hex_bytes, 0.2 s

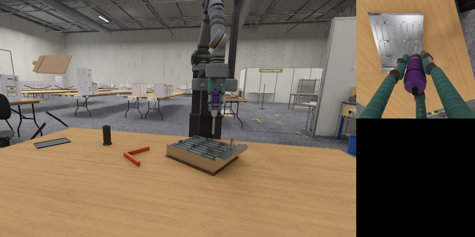R 176 99 800, 0 100 0, -1 0 100, 36. Base. Camera 1086, 0 19 98, 100 -2 0

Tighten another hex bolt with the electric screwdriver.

81D824828800800800FF3800800800
